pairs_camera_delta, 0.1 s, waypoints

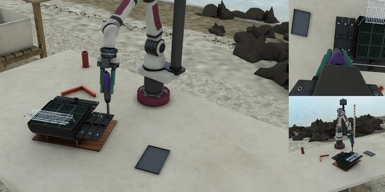R -153 -22 1326, -8 97 24, -97 -13 20, 29. Camera 839, 1 -87 -49

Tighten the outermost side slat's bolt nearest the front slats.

position x=+0 y=+1 z=+1 rotation rx=-0.1 ry=+0.6 rz=+0.3 grip=-29
